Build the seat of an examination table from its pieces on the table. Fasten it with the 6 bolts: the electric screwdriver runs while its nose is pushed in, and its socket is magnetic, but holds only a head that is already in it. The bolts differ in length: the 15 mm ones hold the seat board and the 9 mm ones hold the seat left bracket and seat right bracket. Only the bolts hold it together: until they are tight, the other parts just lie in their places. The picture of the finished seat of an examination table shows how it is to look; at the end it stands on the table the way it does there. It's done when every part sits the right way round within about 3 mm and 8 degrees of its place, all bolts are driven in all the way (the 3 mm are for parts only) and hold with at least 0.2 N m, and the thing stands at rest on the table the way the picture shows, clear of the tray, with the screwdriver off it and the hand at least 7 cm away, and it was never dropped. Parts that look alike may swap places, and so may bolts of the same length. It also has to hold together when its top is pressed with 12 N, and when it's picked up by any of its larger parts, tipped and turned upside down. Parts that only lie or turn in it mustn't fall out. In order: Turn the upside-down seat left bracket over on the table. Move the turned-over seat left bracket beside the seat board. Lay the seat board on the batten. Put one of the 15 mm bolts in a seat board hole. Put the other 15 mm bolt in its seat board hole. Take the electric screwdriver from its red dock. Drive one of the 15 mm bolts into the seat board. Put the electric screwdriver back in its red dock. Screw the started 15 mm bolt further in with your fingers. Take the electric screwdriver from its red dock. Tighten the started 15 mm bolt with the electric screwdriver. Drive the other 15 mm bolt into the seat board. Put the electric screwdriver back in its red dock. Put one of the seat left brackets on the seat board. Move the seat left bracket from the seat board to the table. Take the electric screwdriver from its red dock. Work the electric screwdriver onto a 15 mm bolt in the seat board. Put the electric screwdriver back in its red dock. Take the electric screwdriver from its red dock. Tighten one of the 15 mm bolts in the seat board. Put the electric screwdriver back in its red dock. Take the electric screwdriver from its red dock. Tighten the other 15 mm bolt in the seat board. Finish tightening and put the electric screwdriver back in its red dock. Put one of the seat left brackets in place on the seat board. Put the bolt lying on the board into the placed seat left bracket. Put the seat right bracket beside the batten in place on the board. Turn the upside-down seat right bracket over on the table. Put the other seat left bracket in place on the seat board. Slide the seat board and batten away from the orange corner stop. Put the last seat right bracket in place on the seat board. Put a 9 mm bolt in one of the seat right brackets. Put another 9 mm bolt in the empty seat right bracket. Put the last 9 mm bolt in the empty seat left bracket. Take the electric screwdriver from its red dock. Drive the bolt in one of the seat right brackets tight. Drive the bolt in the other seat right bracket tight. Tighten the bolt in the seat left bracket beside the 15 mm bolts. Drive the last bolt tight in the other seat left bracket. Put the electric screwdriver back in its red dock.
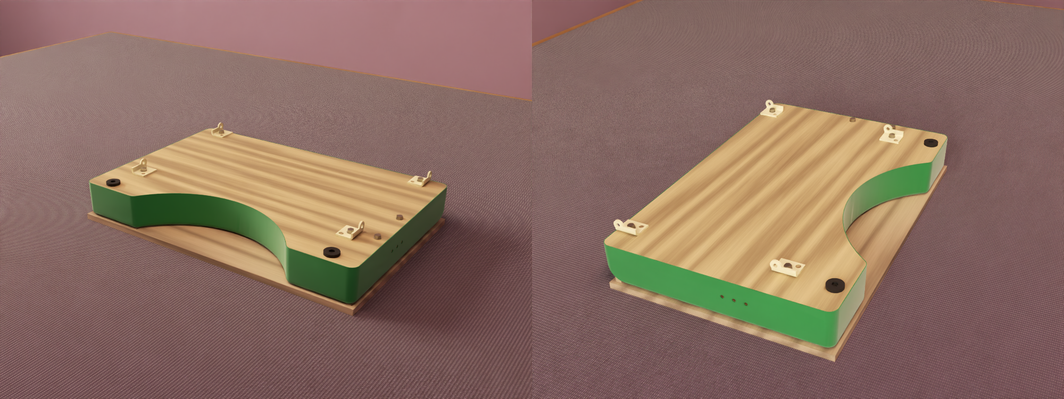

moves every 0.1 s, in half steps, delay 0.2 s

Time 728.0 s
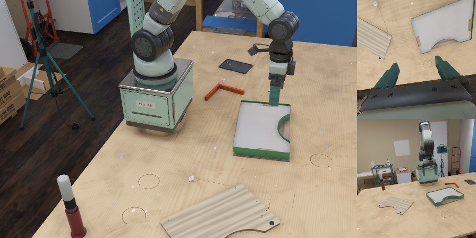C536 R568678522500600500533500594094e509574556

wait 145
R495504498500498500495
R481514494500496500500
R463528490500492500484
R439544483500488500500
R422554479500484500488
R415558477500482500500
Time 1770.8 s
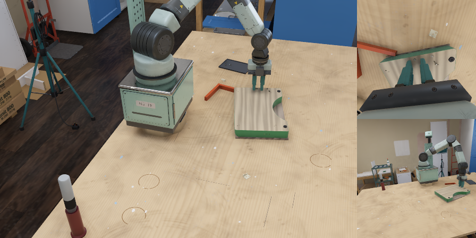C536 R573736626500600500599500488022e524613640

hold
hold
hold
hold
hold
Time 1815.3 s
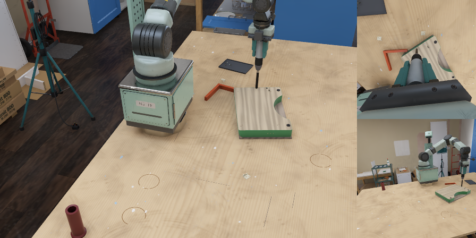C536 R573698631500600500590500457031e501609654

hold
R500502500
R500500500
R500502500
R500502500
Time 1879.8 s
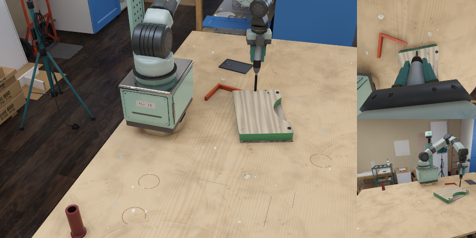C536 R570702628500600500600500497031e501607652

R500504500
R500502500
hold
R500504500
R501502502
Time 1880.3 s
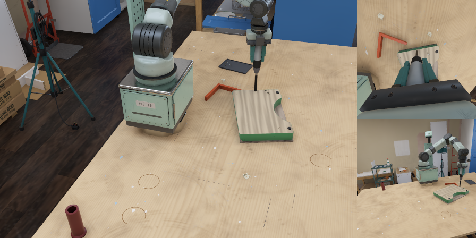C536 R570702627500600500600500498032e501607652

hold
hold
hold
hold
R500502500
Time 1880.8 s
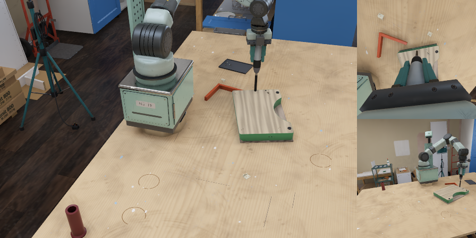C536 R570702628500600500600500498031e502607652

R498504501
R500502500
R500502500
hold
hold
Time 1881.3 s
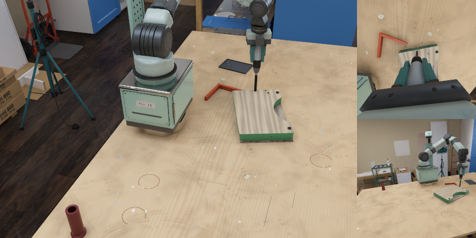C536 R570702628500600500600500498031e501607652

hold
hold
hold
hold
hold
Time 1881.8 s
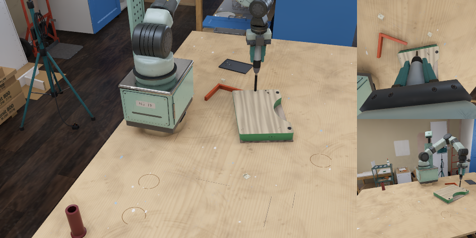C536 R570702628500600499600500498031e501607652

hold
hold
hold
hold
hold
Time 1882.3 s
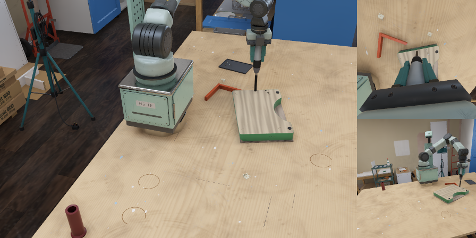C536 R570702628500600500600500498032e501607652

hold
hold
hold
hold
hold
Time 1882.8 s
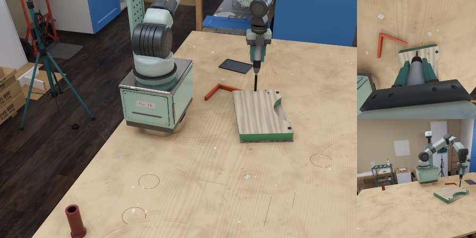C536 R570702628500600500600500498032e501607652

hold
hold
hold
hold
hold
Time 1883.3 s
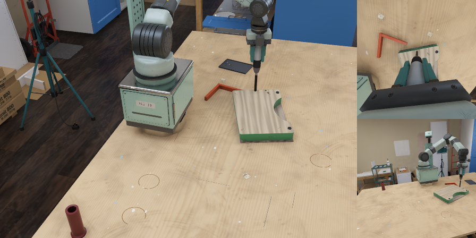C536 R570702628500600500600500498032e501607652

hold
hold
hold
hold
hold
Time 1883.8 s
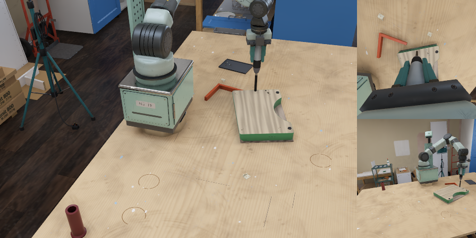C536 R570702628500600500600500498032e502607651

R500500500
R500498500
R498496501
R498496501
R500492500
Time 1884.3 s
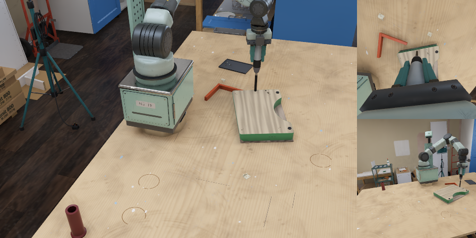C536 R570702628501600500600499498032e501606651

R501488502
R501484502
R501480502
R502478499
R500480500
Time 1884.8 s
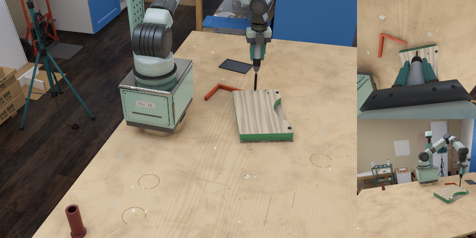C536 R570699628500600500600500498032e501605651

hold
hold
hold
hold
hold
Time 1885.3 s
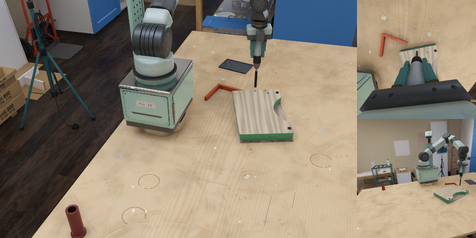C536 R570697628500600500600500498032e500604650

hold
hold
hold
hold
hold
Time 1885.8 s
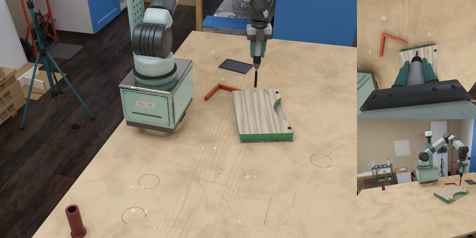C536 R570697628500600500600500498032e500604650

hold
hold
hold
hold
hold
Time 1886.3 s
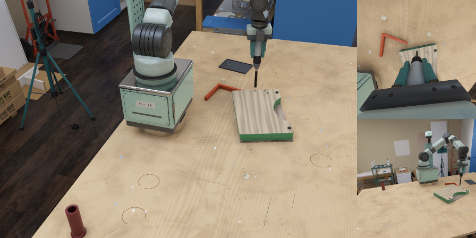C536 R570697628500600500600500498032e500604650

hold
hold
hold
hold
hold
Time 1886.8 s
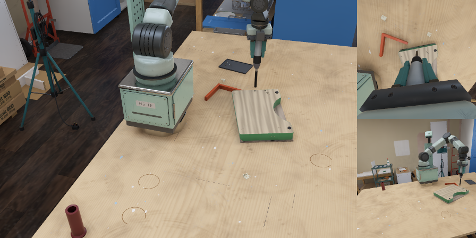C536 R570697628500600500600500498032e500604650

hold
hold
hold
hold
hold
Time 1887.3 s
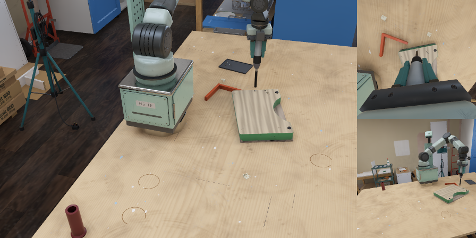C536 R570697628500600500600500498032e500604650

hold
hold
hold
hold
hold
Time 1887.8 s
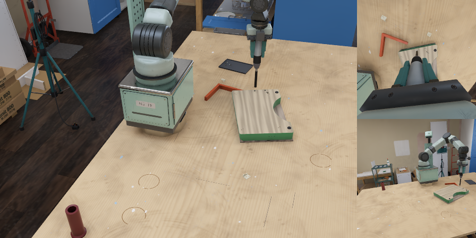C536 R570697628500600500600500498032e500604650

hold
hold
hold
hold
hold
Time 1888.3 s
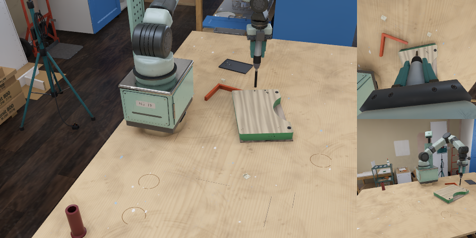C536 R570697628500600500600500498032e500604650

hold
hold
hold
hold
hold
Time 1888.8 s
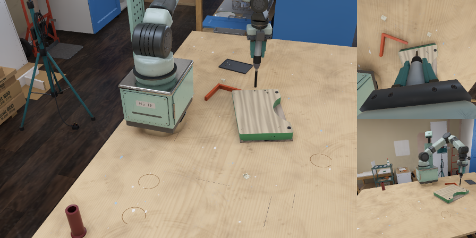C536 R570697628500600500600500498032e500604650

hold
hold
hold
hold
hold
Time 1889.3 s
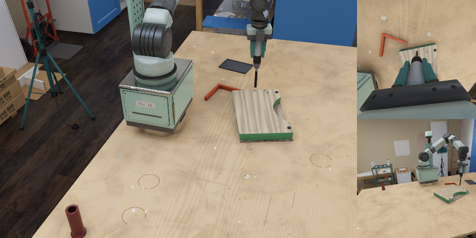C536 R570697628500600500600500498032e500604650

hold
hold
hold
hold
hold
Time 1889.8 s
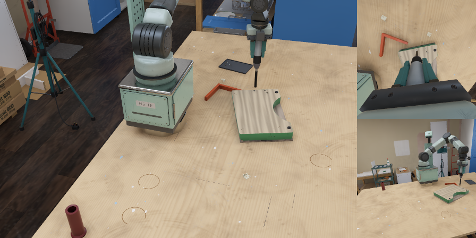C536 R570697628500600500600500498032e500604650

hold
hold
hold
hold
hold
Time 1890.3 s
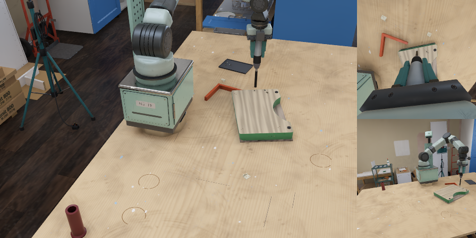C536 R570697628500600500600500498032e500604650

hold
hold
hold
hold
hold
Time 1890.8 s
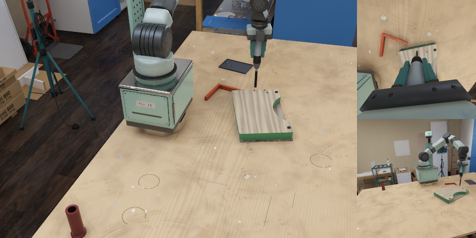C536 R570697628500600500600500498032e500604650

hold
hold
hold
hold
hold
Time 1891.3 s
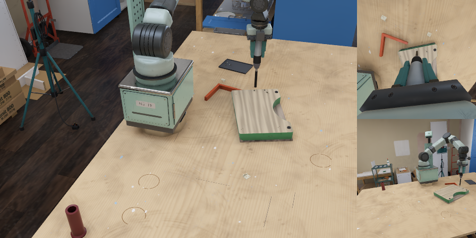C536 R570697628500600500600500498032e500604650

hold
hold
hold
hold
hold
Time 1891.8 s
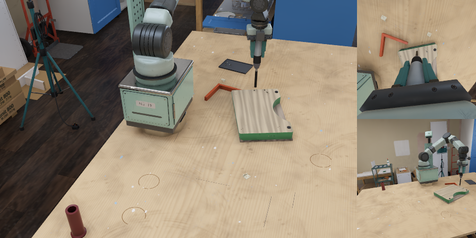C536 R570697628500600500600500498032e500604650

hold
hold
hold
hold
hold
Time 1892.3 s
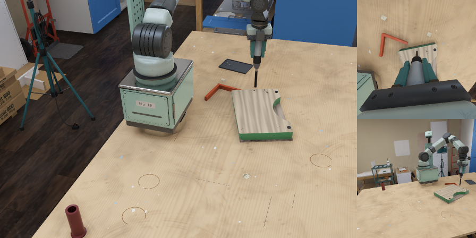C536 R570697628500600500600500498032e500604650

hold
hold
hold
hold
hold
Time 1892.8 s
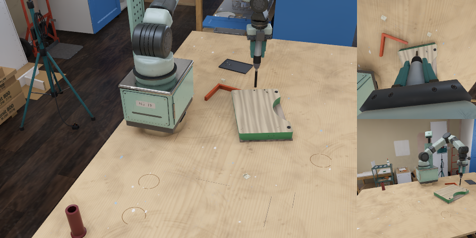C536 R570697628500600500600500498032e500604650

hold
hold
hold
hold
hold
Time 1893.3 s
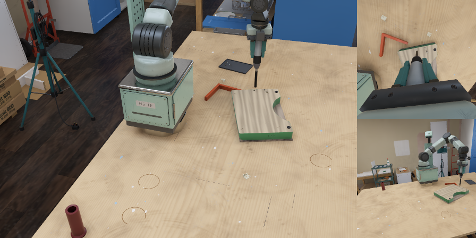C536 R570697628500600500600500498032e500604650

hold
hold
hold
hold
hold
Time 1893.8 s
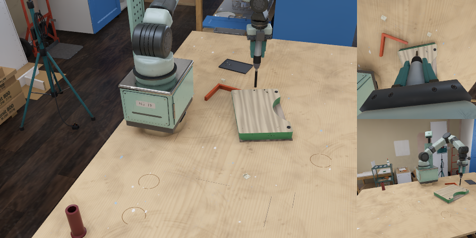C536 R570697628500600500600500498032e500604650

hold
hold
hold
hold
hold
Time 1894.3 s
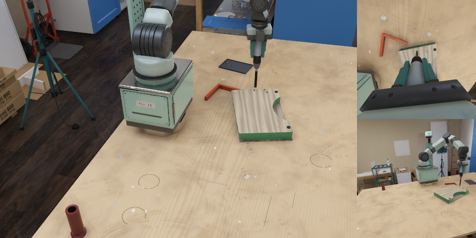C536 R570697628500600500600500498032e500604650

hold
hold
hold
hold
hold
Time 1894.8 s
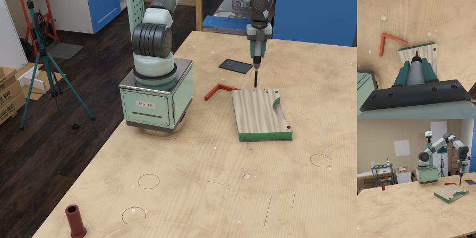C536 R570697628500600500600500498032e500604650

hold
hold
hold
hold
hold
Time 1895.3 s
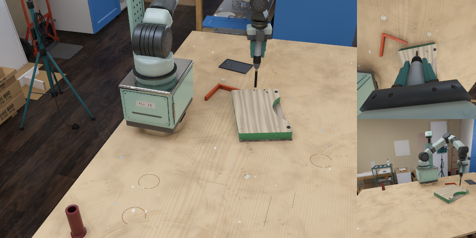C536 R570697628500600500600500498032e500604650

hold
hold
hold
hold
hold
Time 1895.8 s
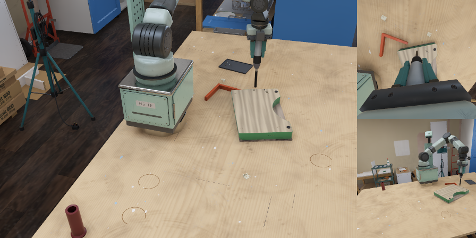C536 R570697628500600500600500498032e500604650

hold
hold
hold
hold
hold
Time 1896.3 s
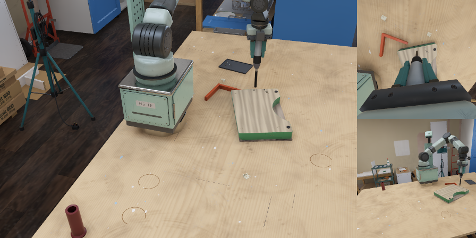C536 R570697628500600500600500498032e500604650

hold
hold
hold
hold
hold
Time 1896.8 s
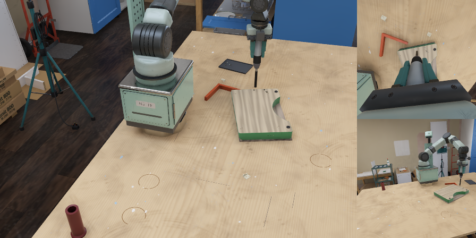C536 R570697628500600500600500498032e500604650

hold
hold
hold
hold
hold
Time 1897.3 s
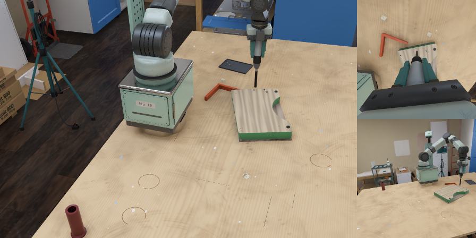C536 R570697628500600500600500498032e500604650

hold
hold
hold
hold
hold
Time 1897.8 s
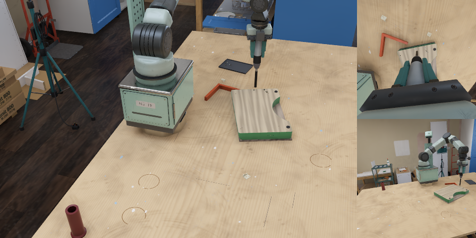C536 R570697628500600500600500498032e500604650

hold
hold
hold
hold
hold
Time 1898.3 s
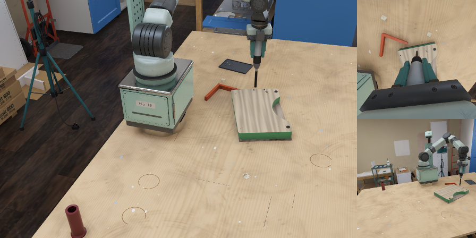C536 R570697628500600500600500498032e500604650

hold
hold
hold
hold
hold
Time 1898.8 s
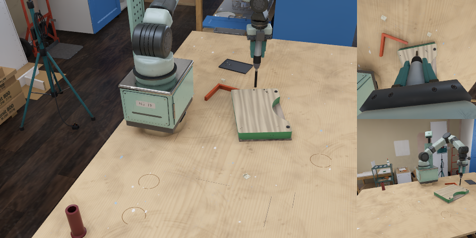C536 R570697628500600500600500498032e500604650

hold
hold
hold
hold
hold
